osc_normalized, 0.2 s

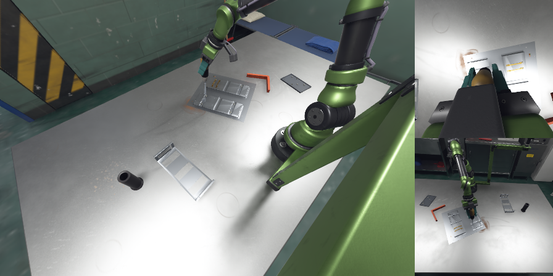R 487 75 165, 38 16 -91, 43 -90 1, 37. Camera 31 455 531, 39 -35 -85, -66 -75 0

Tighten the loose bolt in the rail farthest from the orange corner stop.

[0.005, 0.006, -0.010, -0.002, -0.005, 0.008, 0.41]
